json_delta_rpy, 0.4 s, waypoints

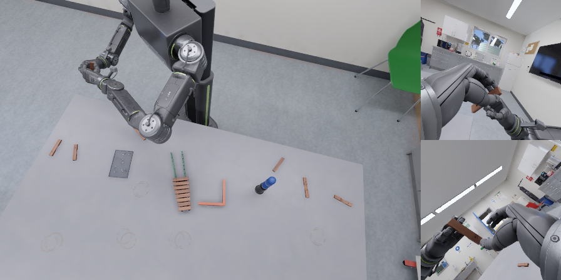R 392 -199 265, 36 89 28, 83 -44 35, 34, tips 12 16 105, 20 63 106, 6 62 106, -8 34 55, -18 33 50. L 374 -156 331, -36 -87 -33, -81 47 -35, 11, tips 12 -25 105, 20 -49 106, 6 -50 106, -8 -36 47, -18 -35 42. Base. Camera 453 707 1137, -29 -27 -92, -76 65 5

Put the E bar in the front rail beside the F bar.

{"right": {"position": {"x": 0.1, "y": 0.0, "z": 0.0}, "rotation": {"roll": 0.1, "pitch": -0.1, "yaw": 0.0}, "thumb": {"thumb_x": 0.1, "thumb_y": -0.2, "thumb_z": 0.0}, "index": {"index_x": 0.0, "index_y": -0.4, "index_z": 0.0}, "middle": {"middle_x": 0.0, "middle_y": -0.6, "middle_z": 0.0}, "ring": {"ring_x": 0.0, "ring_y": 0.1, "ring_z": 0.0}, "little": {"little_x": 0.1, "little_y": 0.0, "little_z": 0.1}}, "left": {"position": {"x": 7.1, "y": -2.3, "z": 4.4}, "rotation": {"roll": -2.3, "pitch": 1.3, "yaw": 1.4}, "grip": 0.00, "thumb": {"thumb_x": 3.0, "thumb_y": -17.0, "thumb_z": -5.0}, "index": {"index_x": -2.0, "index_y": 8.2, "index_z": -3.0}, "middle": {"middle_x": -1.2, "middle_y": 7.8, "middle_z": -4.1}, "ring": {"ring_x": -0.1, "ring_y": -0.2, "ring_z": -0.1}, "little": {"little_x": 0.3, "little_y": 0.0, "little_z": -0.1}}}
